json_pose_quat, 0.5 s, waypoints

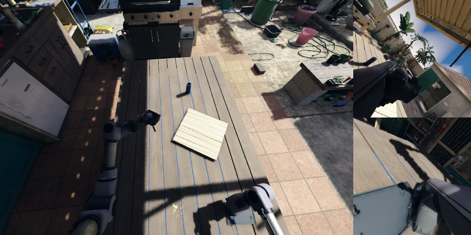R 148 -301 759, 0 0 -100, -50 86 0, 0, tips 16 40 107, 21 53 108, 5 44 63, -12 42 56, -28 39 52. L 517 73 1066, -35 -93 11, -94 34 -7, 0, tips 35 -62 103, 21 -36 70, 5 -36 69, -11 -32 63, -26 -32 57. Base. Head 0 60. Camera 227 0 1605, 50 0 -87, 0 -100 0
{"right": {"position": [0.148, -0.301, 0.759], "rotation": [0.002, 0.260, -0.966, -0.001], "gripper": 0.000, "thumb": [0.016, 0.040, 0.107], "index": [0.021, 0.053, 0.108], "middle": [0.005, 0.044, 0.063], "ring": [-0.012, 0.042, 0.056], "little": [-0.028, 0.039, 0.052]}, "left": {"position": [0.517, 0.073, 1.066], "rotation": [0.596, 0.361, -0.562, 0.446], "gripper": 0.000, "thumb": [0.035, -0.062, 0.103], "index": [0.021, -0.036, 0.070], "middle": [0.005, -0.036, 0.069], "ring": [-0.011, -0.032, 0.063], "little": [-0.026, -0.032, 0.057]}, "base": [0.000, 0.000, 0.000], "head": [-0.002, 1.048]}

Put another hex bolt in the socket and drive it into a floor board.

{"right": {"position": [0.148, -0.301, 0.774], "rotation": [0.001, 0.260, -0.966, -0.002], "thumb": [0.016, 0.043, 0.107], "index": [0.021, 0.050, 0.107], "middle": [0.005, 0.045, 0.064], "ring": [-0.012, 0.043, 0.056], "little": [-0.027, 0.040, 0.051]}, "left": {"position": [0.518, 0.074, 1.066], "rotation": [0.593, 0.362, -0.565, 0.445], "thumb": [0.035, -0.064, 0.103], "index": [0.020, -0.044, 0.056], "middle": [0.008, -0.043, 0.058], "ring": [-0.010, -0.044, 0.055], "little": [-0.026, -0.041, 0.049]}}
